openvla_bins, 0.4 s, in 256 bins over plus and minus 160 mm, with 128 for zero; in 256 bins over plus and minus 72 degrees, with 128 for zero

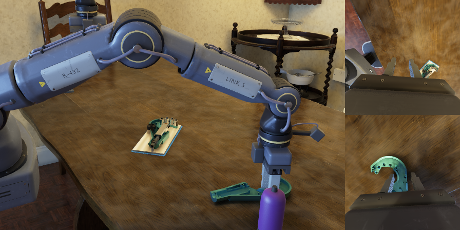R 219 170 891, 0 93 38, 1 38 -93, 46. L -266 -196 1264, -1 93 36, 98 -7 21, 36. Base. Camera 511, 1 -93 -37

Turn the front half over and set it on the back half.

129 134 129 128 128 128 14 128 128 128 128 128 128 84 128 128 128
